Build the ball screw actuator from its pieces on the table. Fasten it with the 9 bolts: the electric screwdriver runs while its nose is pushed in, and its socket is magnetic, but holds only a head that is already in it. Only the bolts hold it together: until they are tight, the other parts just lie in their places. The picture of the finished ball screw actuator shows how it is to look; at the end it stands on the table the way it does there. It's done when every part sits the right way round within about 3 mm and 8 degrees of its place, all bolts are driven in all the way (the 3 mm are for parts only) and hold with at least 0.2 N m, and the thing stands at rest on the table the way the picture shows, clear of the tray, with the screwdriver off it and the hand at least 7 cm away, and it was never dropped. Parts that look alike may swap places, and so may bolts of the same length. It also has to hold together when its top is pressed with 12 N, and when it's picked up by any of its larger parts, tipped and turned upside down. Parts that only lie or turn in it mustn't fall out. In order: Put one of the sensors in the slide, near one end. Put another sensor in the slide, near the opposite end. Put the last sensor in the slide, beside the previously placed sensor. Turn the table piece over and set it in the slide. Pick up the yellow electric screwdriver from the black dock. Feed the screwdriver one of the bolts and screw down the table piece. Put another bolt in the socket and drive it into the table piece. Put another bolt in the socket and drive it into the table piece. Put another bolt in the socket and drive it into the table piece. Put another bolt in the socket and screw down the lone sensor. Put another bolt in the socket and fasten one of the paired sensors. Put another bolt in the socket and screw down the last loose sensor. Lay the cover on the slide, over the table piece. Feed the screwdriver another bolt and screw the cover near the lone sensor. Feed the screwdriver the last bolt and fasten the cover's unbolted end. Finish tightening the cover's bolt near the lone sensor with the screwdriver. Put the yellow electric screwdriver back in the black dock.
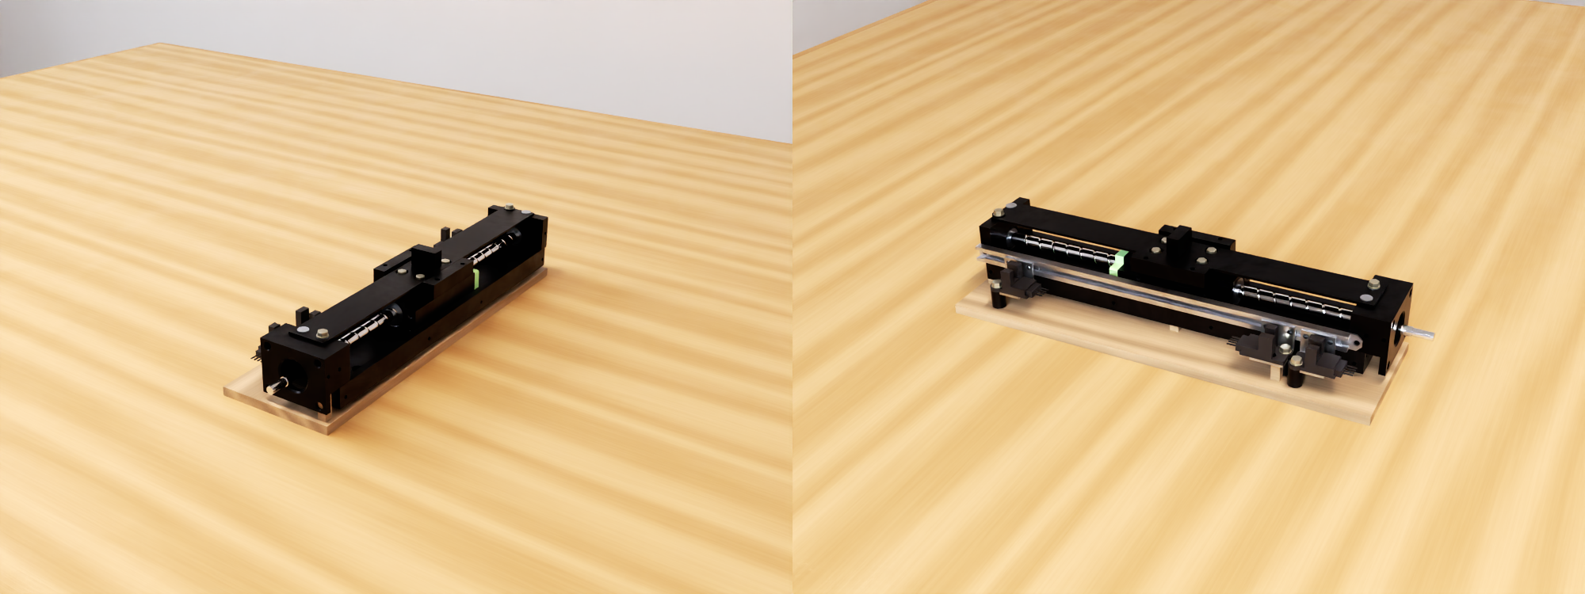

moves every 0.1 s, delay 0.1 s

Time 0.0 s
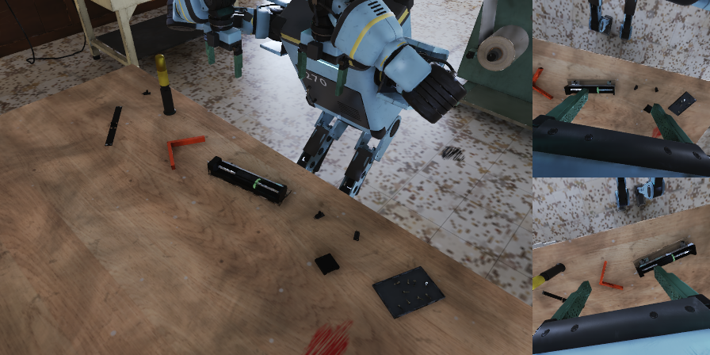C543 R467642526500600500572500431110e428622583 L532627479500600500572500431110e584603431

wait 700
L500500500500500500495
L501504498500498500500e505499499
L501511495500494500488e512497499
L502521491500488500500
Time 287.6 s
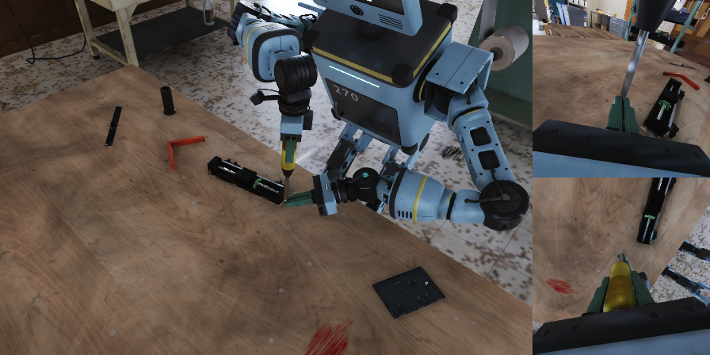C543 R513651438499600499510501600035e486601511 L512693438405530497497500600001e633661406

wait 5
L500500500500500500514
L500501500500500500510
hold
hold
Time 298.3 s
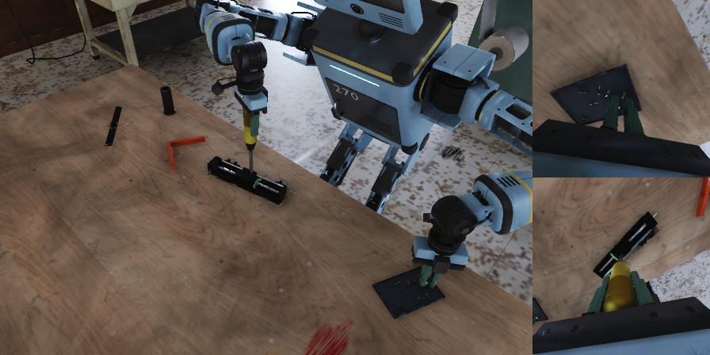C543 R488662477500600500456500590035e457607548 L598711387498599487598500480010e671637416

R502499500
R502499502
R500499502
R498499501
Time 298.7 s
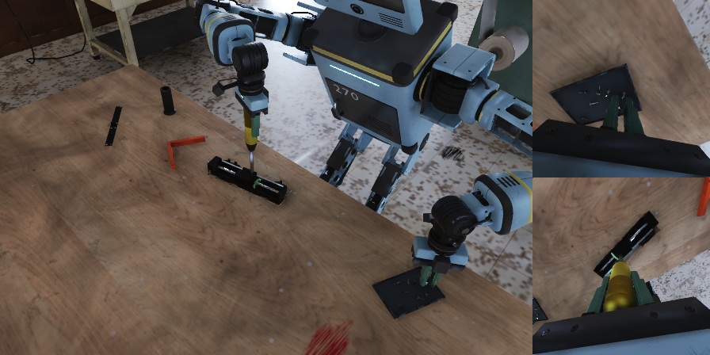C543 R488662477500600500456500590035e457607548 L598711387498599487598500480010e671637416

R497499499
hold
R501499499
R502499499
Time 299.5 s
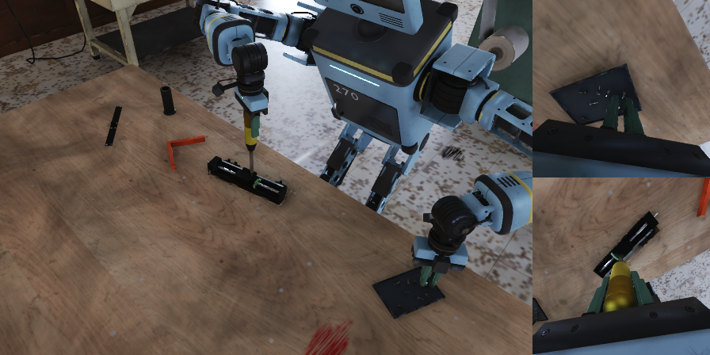C543 R488662477500600500456500590035e457607548 L598711387498599487598500480010e671637416

R499500499
hold
R501499498
R501499500
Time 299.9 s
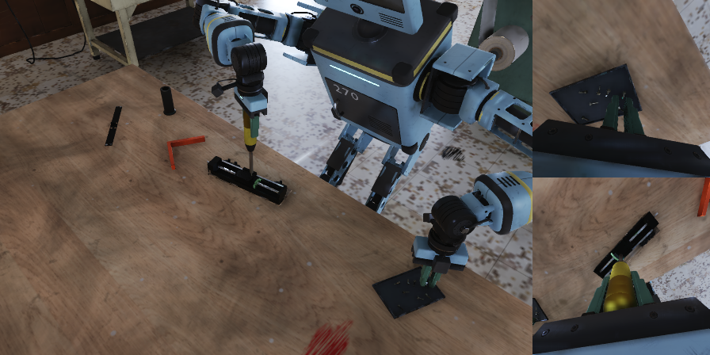C543 R488663477500600500456500590035e457608548 L598711387498599487598500480010e671637416

R500498502
hold
R500499500
R501500499
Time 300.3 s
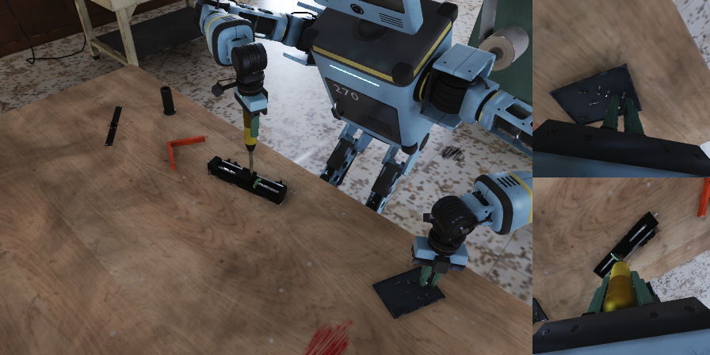C543 R488663477500600500456500590035e457608548 L598711387498599487598500480010e671637416

R501500499
hold
R500501500
R500502500
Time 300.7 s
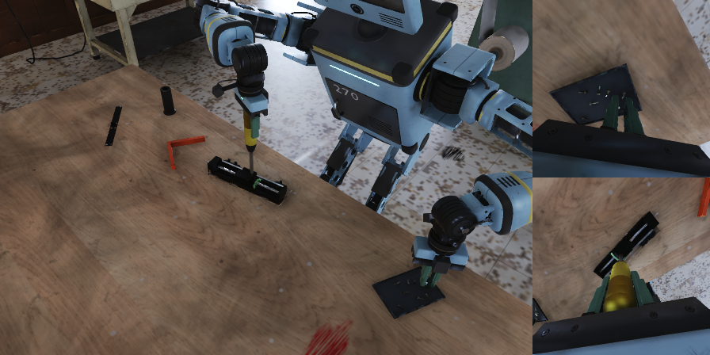C543 R488663477500600500456500590035e457608547 L598711387498599487598500480010e671637416

R500502500
hold
R501500501
R501501501
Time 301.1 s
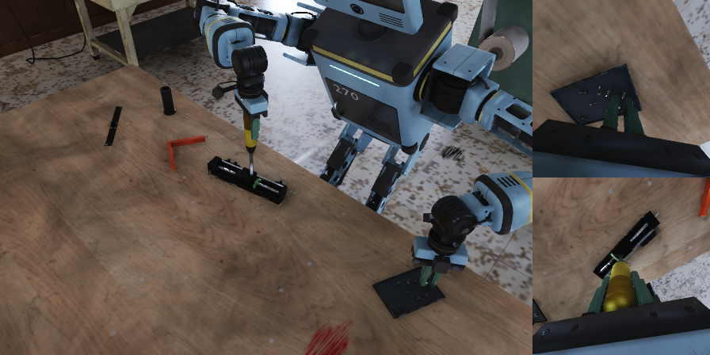C543 R488664477500600500456500590035e457608547 L598711387498599487598500480010e671637416

R500501501
hold
R500501500
hold
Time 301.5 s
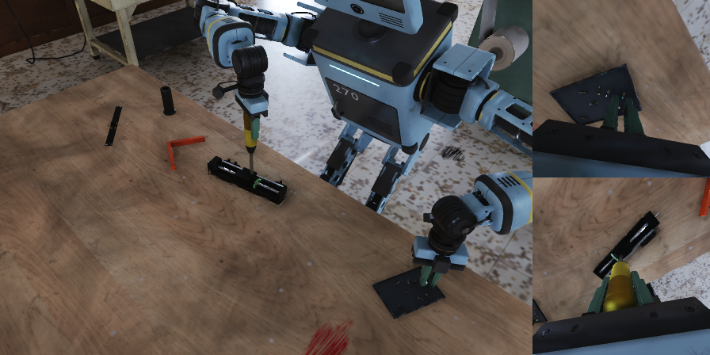C543 R488664477500600499456501590035e457608548 L598711387497599487598500480010e671637416

hold
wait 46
R500502500 L501502499
R501503500 L502505498500501500500
R501504501 L502506498
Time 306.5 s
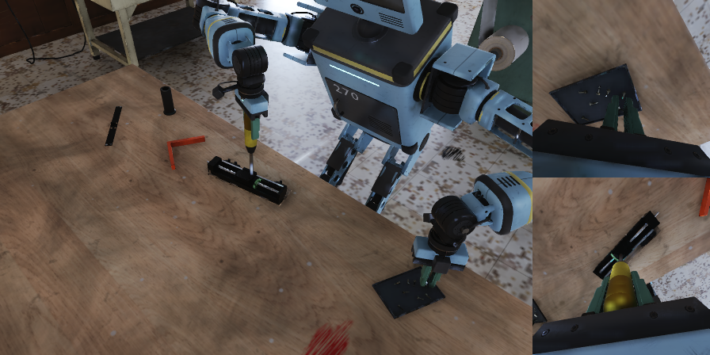C543 R488665477500600500456500590035e457608547 L598711386497599487598500480010e671637416

R501504501 L500506498
R500504501 L499505499
L499504500
L500503501
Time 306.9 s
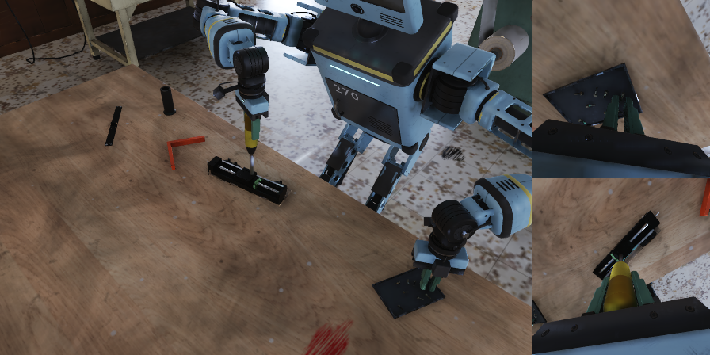C543 R488665477499600499456500590035e457609548 L599714386497599487598500480010e670637416

hold
hold
L500501500500500500490
hold
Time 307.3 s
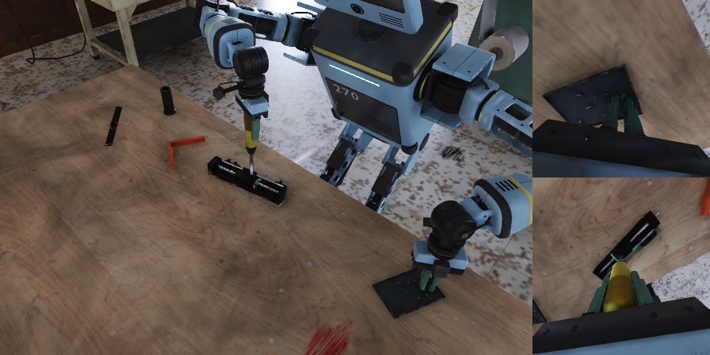C543 R488665477500600499456501590035e457609548 L599714386497599487598500480010e670637416

hold
hold
hold
hold
